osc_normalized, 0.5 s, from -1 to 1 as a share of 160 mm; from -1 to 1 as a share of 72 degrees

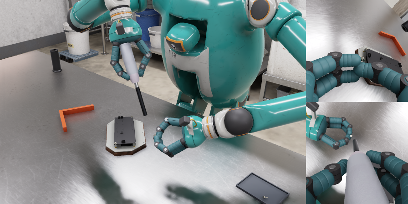R 462 64 269, 15 41 -90, 69 -69 -20, 18, tips 0 -17 143, 12 20 146, -12 16 145. L 479 156 100, 43 -82 -37, -64 -57 51, 0, tips 0 5 129, 12 -4 130, -12 -3 130. Base. Camera 1029 642 608, -66 -59 -47, -66 75 -1

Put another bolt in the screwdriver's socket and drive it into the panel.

[-0.042, 0.138, -0.167, 0.016, 0.014, -0.101, 0.94, 0.000, 0.000, 0.000, 0.000, 0.000, 0.000, 0.000, 0.000, 0.000, 0.000, 0.000, 0.000, 0.000, 0.000, 0.000, 1.00, 0.000, 0.000, 0.000, 0.000, 0.000, 0.000, 0.000, 0.000, 0.000, 0.000, 0.000, 0.000]
